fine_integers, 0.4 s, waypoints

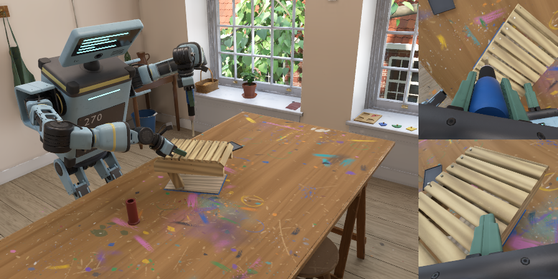R 531 78 187, 29 75 -60, 93 -36 0, 0. L 466 227 362, 7 8 -99, 71 -70 0, 36. Base. Camera 1536 -932 868, -59 70 -40, 78 63 -6
53134,7803,18746,-20030,-13787,-10016,0,46626,22664,36157,-28530,-12001,-1453,3580,0,0,0

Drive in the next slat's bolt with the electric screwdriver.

53133,7791,18454,-20062,-13815,-9946,21,47045,23038,35475,-28527,-11994,-1464,2621,4,-2,-1
